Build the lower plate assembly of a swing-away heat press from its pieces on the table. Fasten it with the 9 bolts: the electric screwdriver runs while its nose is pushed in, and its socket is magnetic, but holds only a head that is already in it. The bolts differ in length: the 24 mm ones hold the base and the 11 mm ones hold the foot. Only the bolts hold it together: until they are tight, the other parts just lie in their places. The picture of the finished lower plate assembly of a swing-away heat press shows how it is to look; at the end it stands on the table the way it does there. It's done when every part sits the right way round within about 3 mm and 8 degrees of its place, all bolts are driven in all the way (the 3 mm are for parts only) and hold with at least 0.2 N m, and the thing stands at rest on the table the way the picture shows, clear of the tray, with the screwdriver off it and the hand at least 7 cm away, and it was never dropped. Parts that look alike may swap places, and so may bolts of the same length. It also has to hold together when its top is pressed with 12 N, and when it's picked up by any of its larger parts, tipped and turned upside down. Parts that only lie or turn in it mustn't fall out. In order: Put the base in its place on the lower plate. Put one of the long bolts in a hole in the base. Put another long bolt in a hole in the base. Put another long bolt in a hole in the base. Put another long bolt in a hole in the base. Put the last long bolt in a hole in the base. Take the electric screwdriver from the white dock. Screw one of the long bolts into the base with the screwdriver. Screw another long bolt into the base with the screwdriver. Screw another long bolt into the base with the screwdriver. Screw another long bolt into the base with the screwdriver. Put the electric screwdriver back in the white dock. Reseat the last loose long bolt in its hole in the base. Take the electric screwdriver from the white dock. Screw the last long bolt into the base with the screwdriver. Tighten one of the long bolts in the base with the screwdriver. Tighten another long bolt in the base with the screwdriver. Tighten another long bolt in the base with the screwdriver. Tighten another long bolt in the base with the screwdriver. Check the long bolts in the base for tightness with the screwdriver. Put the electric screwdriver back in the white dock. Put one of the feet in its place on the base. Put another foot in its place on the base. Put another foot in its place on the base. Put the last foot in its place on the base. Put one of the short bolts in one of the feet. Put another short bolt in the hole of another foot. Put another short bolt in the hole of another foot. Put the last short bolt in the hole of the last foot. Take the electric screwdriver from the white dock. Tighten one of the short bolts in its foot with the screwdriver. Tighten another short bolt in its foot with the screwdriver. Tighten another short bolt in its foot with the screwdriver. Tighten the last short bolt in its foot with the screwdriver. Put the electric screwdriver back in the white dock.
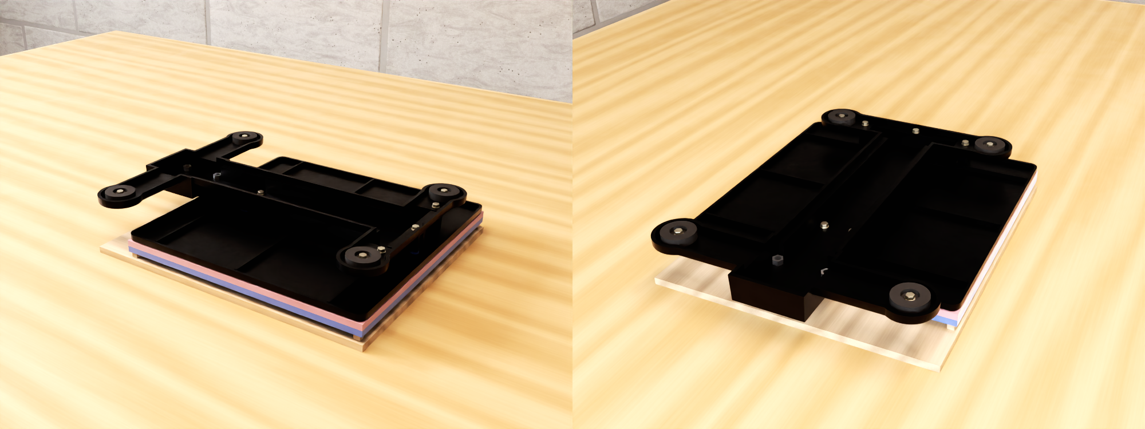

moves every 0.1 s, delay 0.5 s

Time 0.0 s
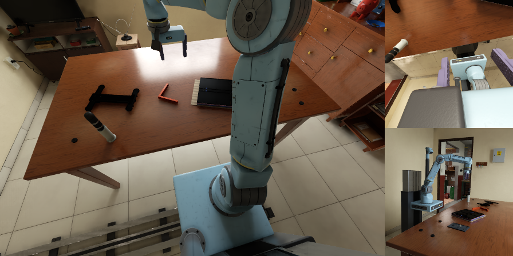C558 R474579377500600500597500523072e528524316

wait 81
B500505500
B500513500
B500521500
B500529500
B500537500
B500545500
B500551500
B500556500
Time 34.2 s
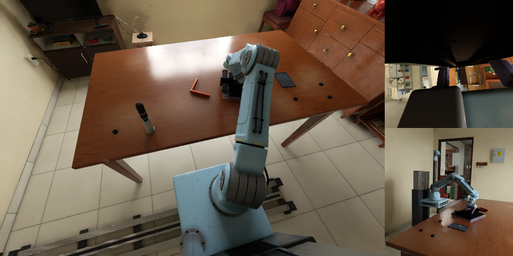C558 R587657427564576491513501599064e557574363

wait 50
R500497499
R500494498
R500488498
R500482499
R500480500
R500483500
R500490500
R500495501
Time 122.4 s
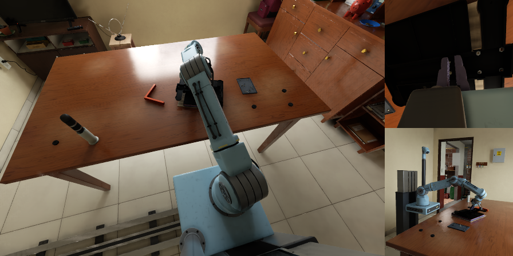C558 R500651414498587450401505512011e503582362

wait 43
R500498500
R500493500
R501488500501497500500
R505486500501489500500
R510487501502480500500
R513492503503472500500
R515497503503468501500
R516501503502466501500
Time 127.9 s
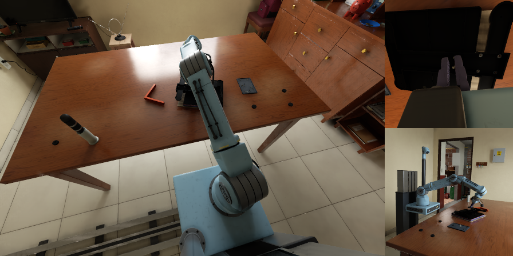C558 R506645415516589457404505473011e502576359

R514500505502466503500
R513499505501466503500
R513499505501467503500e514478491
R513499505500467503500
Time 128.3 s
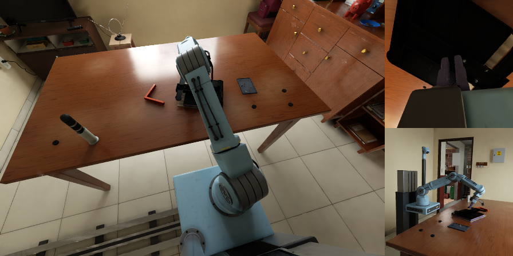C558 R512645416530591470424504435011e500569355

R513499504500467504500
R512500504500467504500
R513500503499467503500
R513500503499467503500
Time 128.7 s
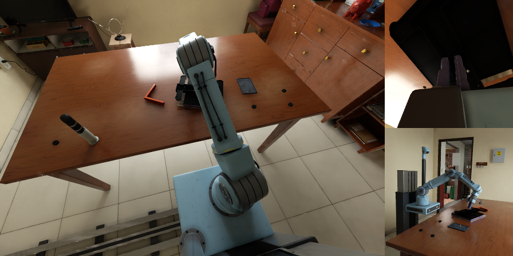C558 R519645419537593492471504404011e504560351

R512499503499466503500
R512499503498466503500
R511499503498467502500
R512499503498467502500
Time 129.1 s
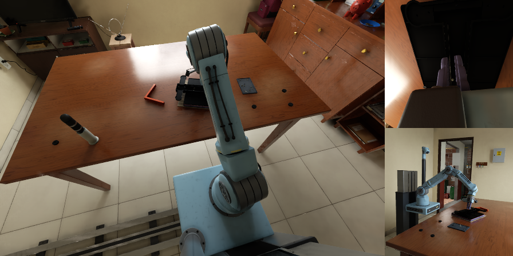C558 R524645420532594508515503401011e512552348

R511499503497467502500
R512500503497467502500
R512501502497467501500
R512501501496467500500
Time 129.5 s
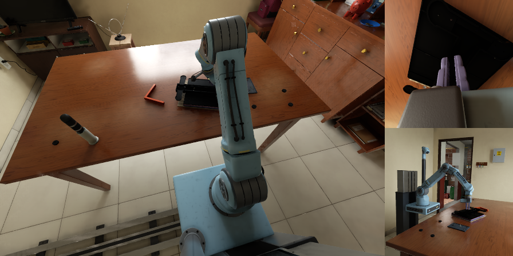C558 R530645422520596520566502425011e525547347

R512501501496466500500e538507503
R514500501494467499500
R516499501492468498500
R517501501490468496500
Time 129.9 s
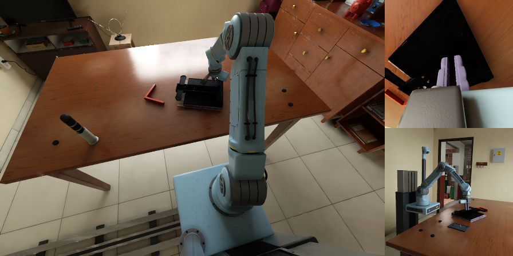C558 R534645423508597523591502459011e540546347

R522500500487470494500
R524500500484472492500
R525500500482474490500
R527499500480476487500
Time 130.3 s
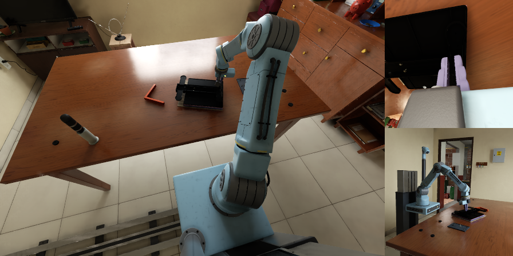C557 R540645424499599516600499508011e554550349

R528498500478478485500
R529498500478481482500
R530498500479482480500
R530496501481482477500
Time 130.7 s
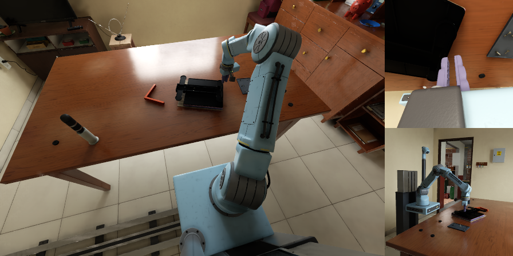C558 R550645424505600496586497550011e557558354

R530497503484483476500
R528504504486484476500
R524514504489486479500
R514522502494491487500
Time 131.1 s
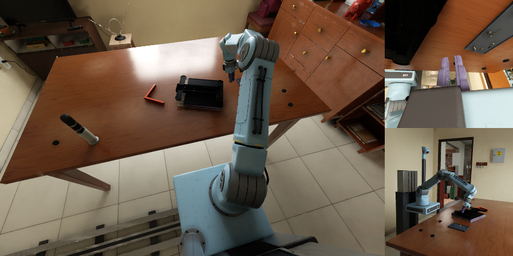C558 R562644424533590471566500575011e547570363

R506525501
R501522500
R500515500
R500507500
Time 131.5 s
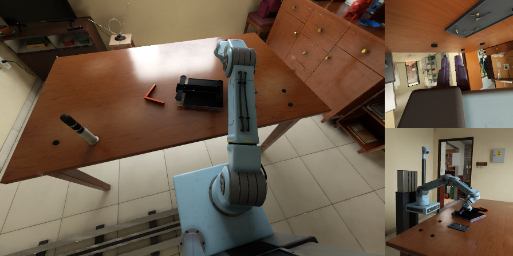C558 R574645425567566465547500589011e538581368

R500503501
hold
hold
hold
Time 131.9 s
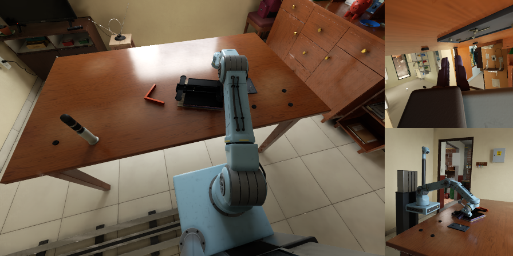C558 R577655425573559466542500591011e538586370

hold
hold
hold
hold
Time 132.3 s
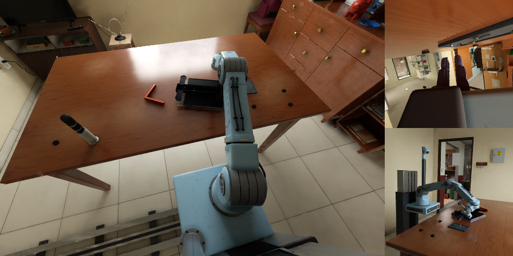C558 R577656425573559467542500591011e538587370

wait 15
R503502499
R507505497
R511508495499499500500e511500500
R514510494
R514510494
R511508495
R507506497
R506505498
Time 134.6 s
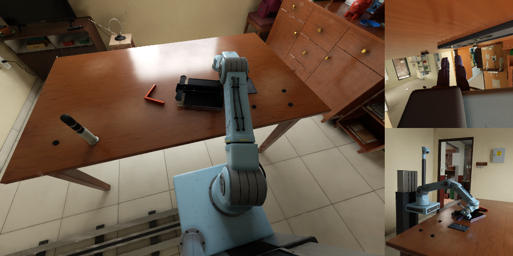C558 R579657424574559467541500591011e540587370

R503504498500500499500
R502503499
R500502500
hold
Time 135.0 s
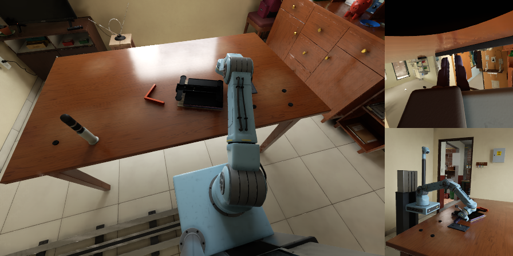C558 R584661422574559467541500591011e543587370

hold
hold
hold
hold
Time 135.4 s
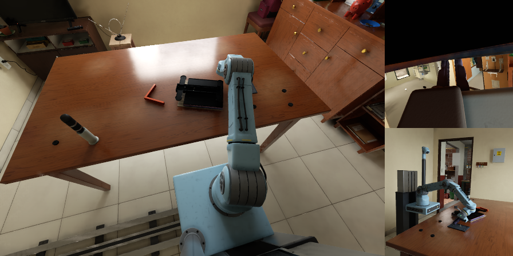C558 R585662422574558467541500591010e544588370

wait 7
R500501500500500501495
R500501500500500501495
R500501500500500500490
hold
hold
hold
hold
hold
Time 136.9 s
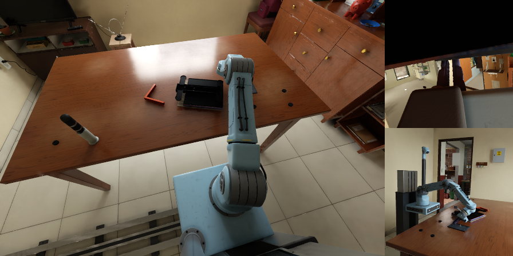C558 R585662422574558467541500591006e544588370

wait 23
R500498500
R500492500
R497485499501502502500
R491479498503508505500
R482478496505515508500
R473483494507522511500
R467488493510527514500
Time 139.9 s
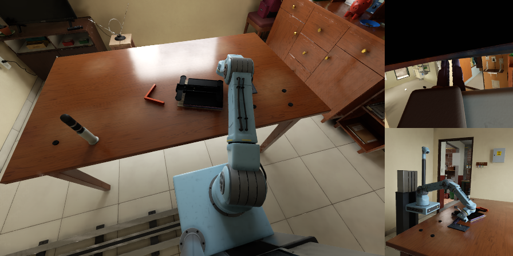C558 R585662421574558467541500591006e544587370

R465490494512529514500
R465489494514530513500
R465489495515530511500
R466489496516530509500e516473485
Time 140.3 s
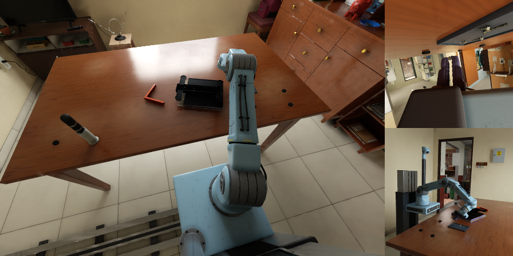C558 R578652420559569458559499581006e544582368

R465489497517529507500
R466488497518529505500
R467487498518529504500
R472489498516526502500
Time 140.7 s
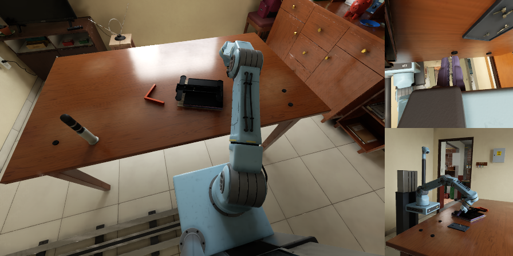C558 R563648417526586455587499549006e549574364

R480492499512519501500
R488495500507511500500
R495498500503505500500
R498500500501502500500
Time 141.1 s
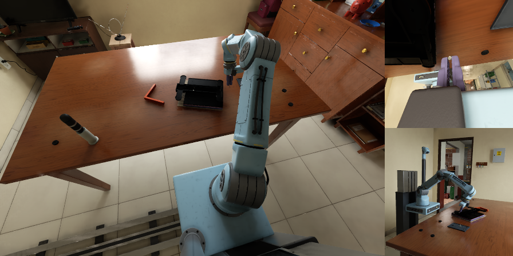C558 R548643416503596473600499507006e553559356

hold
hold
hold
hold
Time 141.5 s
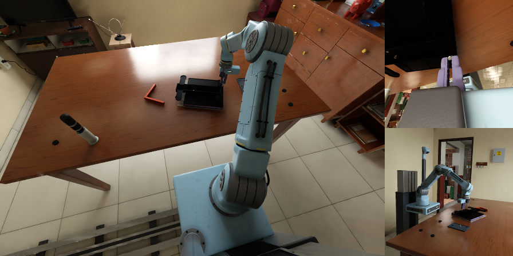C558 R542640416498599485599500488006e551553351

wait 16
R500501499505500500500
R500503498511501500500
R501504497516501500500e511481482
R500505497520501500500
R500505497523501501500
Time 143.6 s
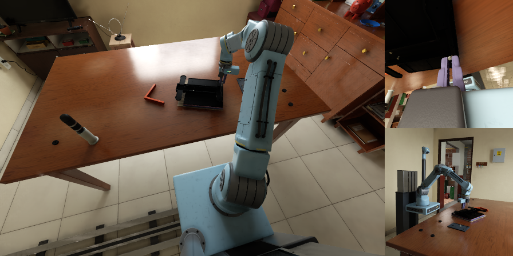C558 R542640416498599486599500487006e551553351

R499504496523501501500
R501504496522502501500
R500505497521501501500
R500508498519501500500
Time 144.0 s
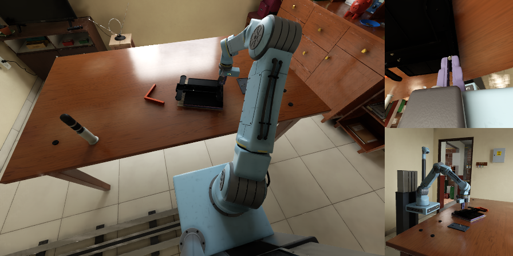C558 R543642415498600503599502487006e554546344

R500508498515501500500
R499506499508500500500
R500504500
R501503500
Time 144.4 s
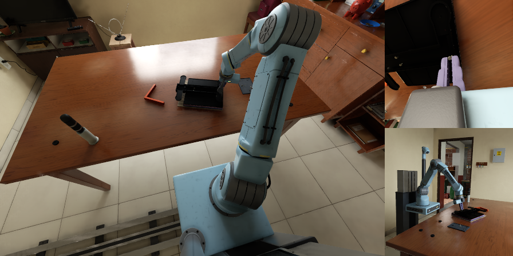C557 R543645414498592539599508486006e551538338

R500502500
hold
hold
hold
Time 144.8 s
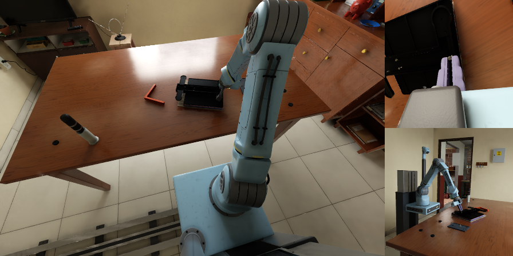C558 R543647413498586552599510487006e544538338

hold
hold
hold
hold
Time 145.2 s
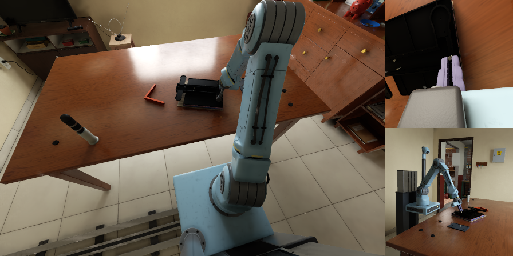C558 R543648413498586552599510487006e543538338

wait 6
R499500499501500499500
hold
R499499500
hold
hold
hold
hold
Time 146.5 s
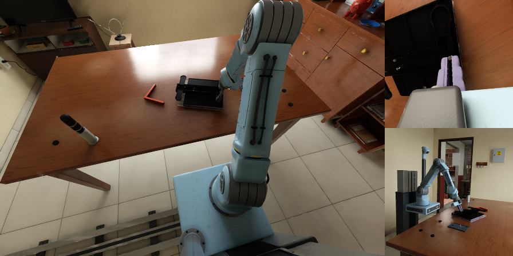C558 R542648413499585552599509487006e542538338

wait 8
R500500499499500500500
hold
hold
hold
hold
hold
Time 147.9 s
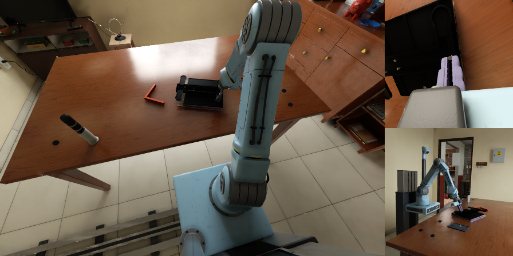C558 R542648413499586552599509487006e542538338

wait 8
R500500501499500500500
hold
hold
hold
hold
hold
hold
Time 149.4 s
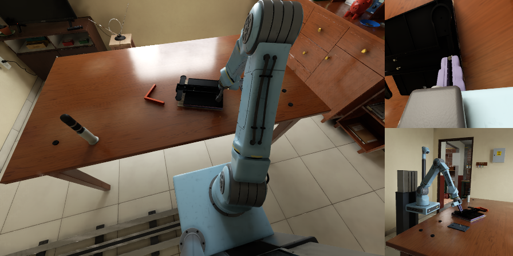C558 R542648413499586551599509487006e543538338

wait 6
R500501500
R500503500
R500505500e500505499
hold
hold
hold
hold
hold
